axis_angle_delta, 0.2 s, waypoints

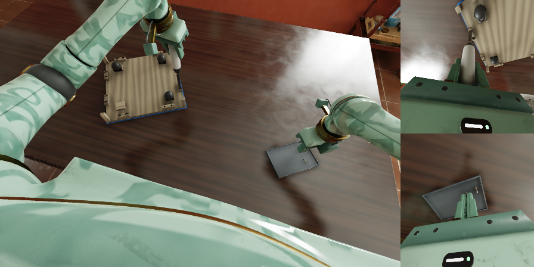R 429 -244 792, 0 0 -100, 46 -89 0, 3. L 561 229 944, 31 -6 -95, 17 98 -1, 30. Base. Camera 137 18 1321, 42 13 -90, 29 -96 0

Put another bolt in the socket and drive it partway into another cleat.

right position: 0.0 0.0 0.0; rotation: 0.18 -0.92 -0.36 0.1; gripper: 0.5
left position: 0.0 0.0 -0.1; rotation: 0.98 0.13 -0.13 0.3; gripper: 0.0
